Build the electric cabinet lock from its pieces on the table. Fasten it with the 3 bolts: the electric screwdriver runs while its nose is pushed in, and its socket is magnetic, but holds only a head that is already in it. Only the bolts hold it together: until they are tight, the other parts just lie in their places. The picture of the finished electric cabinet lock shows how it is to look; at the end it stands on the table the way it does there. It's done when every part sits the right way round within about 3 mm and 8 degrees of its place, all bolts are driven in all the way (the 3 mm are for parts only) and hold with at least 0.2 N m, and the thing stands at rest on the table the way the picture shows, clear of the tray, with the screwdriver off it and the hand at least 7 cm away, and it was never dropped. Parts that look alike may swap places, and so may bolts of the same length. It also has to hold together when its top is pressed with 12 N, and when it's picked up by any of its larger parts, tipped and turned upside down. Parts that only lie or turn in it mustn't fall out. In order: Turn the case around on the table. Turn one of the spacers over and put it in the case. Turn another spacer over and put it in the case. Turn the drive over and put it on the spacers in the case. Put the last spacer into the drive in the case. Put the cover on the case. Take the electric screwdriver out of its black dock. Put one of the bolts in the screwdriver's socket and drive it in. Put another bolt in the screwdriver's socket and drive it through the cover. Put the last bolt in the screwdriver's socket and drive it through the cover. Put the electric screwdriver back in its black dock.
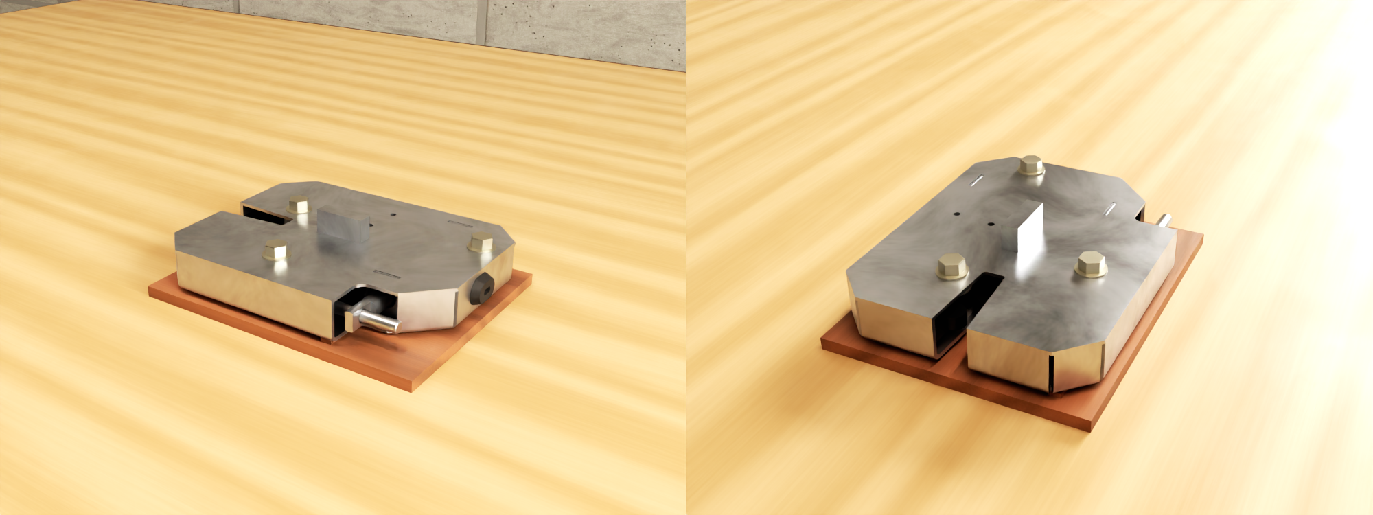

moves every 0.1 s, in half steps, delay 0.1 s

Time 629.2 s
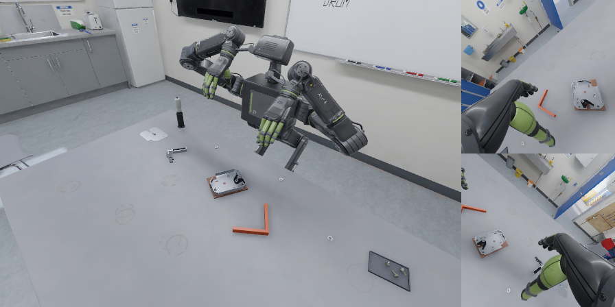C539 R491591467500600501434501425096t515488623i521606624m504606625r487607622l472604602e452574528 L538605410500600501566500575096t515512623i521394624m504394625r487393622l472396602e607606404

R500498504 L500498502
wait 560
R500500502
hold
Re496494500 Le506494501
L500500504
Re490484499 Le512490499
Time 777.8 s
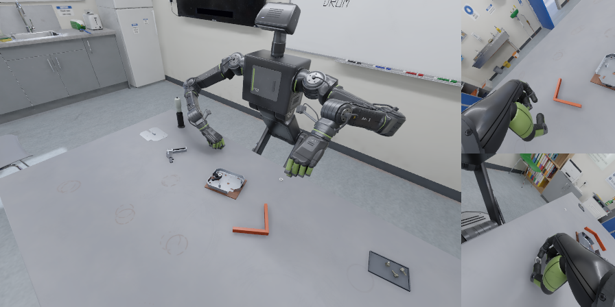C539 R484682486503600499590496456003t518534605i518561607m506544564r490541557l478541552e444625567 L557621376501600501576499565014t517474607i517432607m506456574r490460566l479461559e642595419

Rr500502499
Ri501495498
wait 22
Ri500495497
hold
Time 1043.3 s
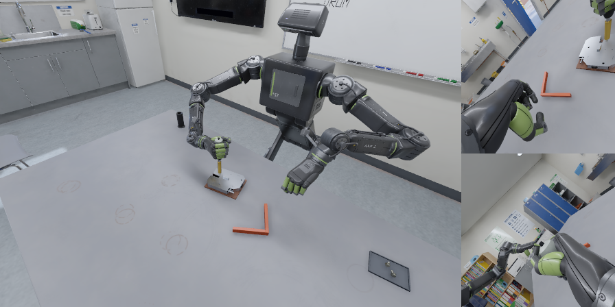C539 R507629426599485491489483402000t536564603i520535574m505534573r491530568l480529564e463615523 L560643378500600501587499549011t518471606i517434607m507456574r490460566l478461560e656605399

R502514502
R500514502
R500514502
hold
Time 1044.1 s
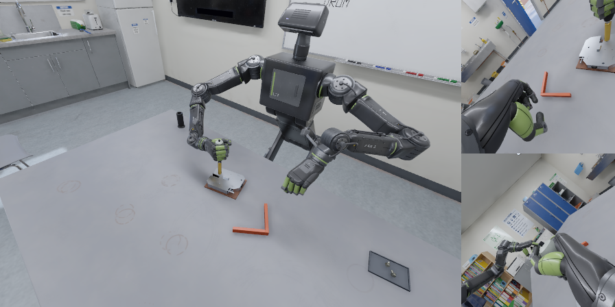C539 R507632426599486491489484402000t536564603i520535574m505534573r491530568l480529564e463617522 L560643378500600501587499549011t518471606i517434607m507456574r490460566l478461560e655606399

hold
hold
Rt499510494
R498508502
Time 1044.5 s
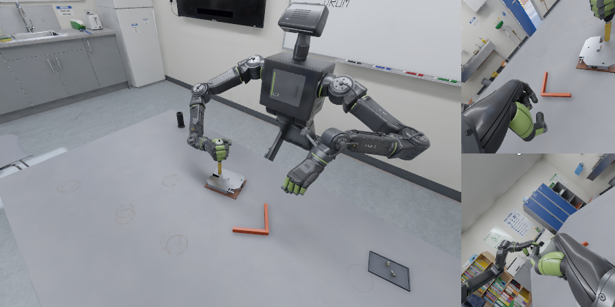C539 R507632426599486491489483402000t536564603i520535574m506534573r491530568l480529564e463617522 L560643378500600501587499549011t518471606i517434607m507456574r490460566l478461560e655606399

hold
Rl499510483
hold
hold
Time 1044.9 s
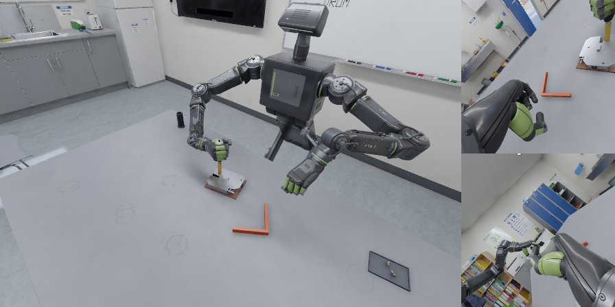C539 R507632426599486491489484402000t537563603i520535574m506534573r491530568l480529564e463617522 L560643378500600501587499549011t518471606i517434607m507456574r490460566l478461560e655605399

Rt498511493
R498508502
Rm499507478
hold
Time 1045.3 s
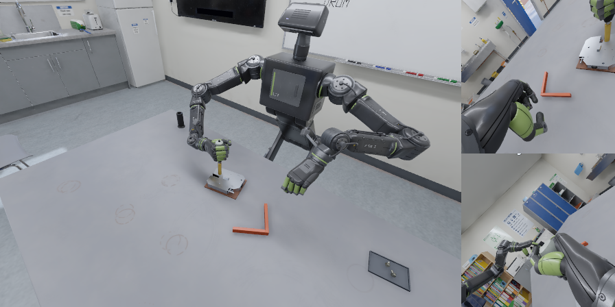C539 R507632425599486491489484402000t537564603i520535574m506534573r491530568l480529564e463617522 L560643378500600501587499549011t518471606i517434607m507456574r490460566l478461560e655605399

R498508504t497511493l498510483
hold
Ri500507478
hold
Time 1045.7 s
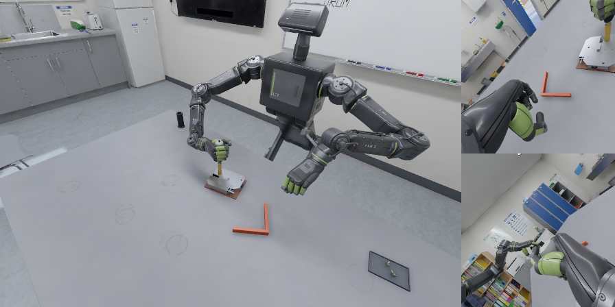C539 R507633426599486491489483402000t536564603i520535574m505534573r491530568l480529564e463617522 L560643378500600501587499549011t518471606i517434607m507456574r490460566l478461560e655605399

hold
R498508502
hold
hold
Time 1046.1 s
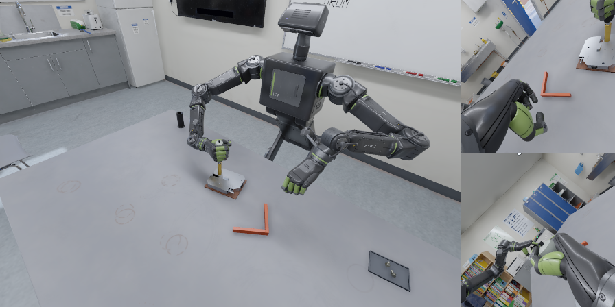C539 R507633426599486491489483402000t536564603i519535574m505533573r491529568l480529564e464617522 L560643378500600501587499549011t518471606i517434607m507456574r490460566l478461560e655605399

hold
R498508502
hold
Ri501507478
hold
hold
R498508502m499508479
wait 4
R498510504
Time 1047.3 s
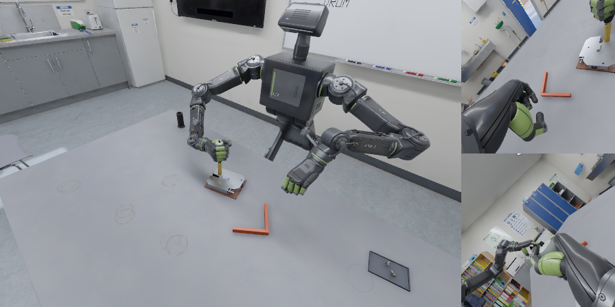C539 R507633426599487491489483402000t536564603i520535574m505534573r491530568l480529564e464617522 L560643378500600501587499549011t518471606i517434607m507456574r490460566l478461560e655605399

hold
R498508502
Rt497511492m500508479
hold
